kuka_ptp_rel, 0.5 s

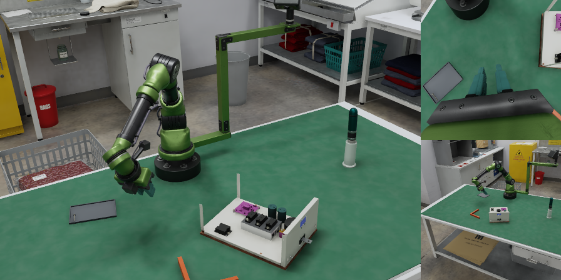R joints 22 34 -27 95 -21 109 -41, 255 -209 126, -37 43 -83, 75 66 1, 24. Camera 1417 -569 905, -79 40 -46, 47 88 -4

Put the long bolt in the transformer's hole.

PTP_REL {A1 7.38, A2 2.36, A3 -3.24, A4 -0.66, A5 4.86, A6 6.04, A7 3.41}
